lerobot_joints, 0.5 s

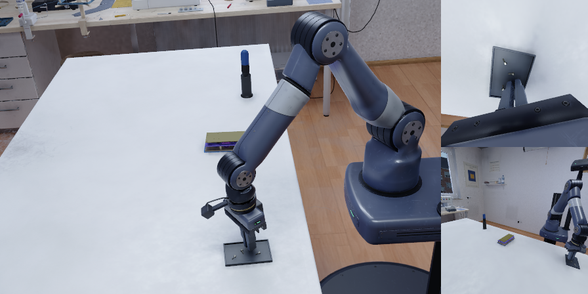R joints -26 45 90 -1 51 -5, 448 191 22, -9 -6 -99, 53 -85 0, 6. Torso joints 430. Base. Camera 447 1204 900, 4 -86 -51, -100 -1 -8
{"j1.pos": -26.5, "j2.pos": 45.2, "j3.pos": 89.7, "j4.pos": -0.7, "j5.pos": 50.8, "j6.pos": -5.1, "grip.pos": 6, "t1.pos": 430.0, "forward.pos": 0.0, "left.pos": 0.0, "turn_left.pos": 0.0}

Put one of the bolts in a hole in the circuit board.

{"j1.pos": -22.9, "j2.pos": 41.5, "j3.pos": 92.3, "j4.pos": -10.0, "j5.pos": 56.4, "j6.pos": 16.4, "grip.pos": 0, "t1.pos": 430.0, "forward.pos": 0.0, "left.pos": 0.1, "turn_left.pos": 0.0}
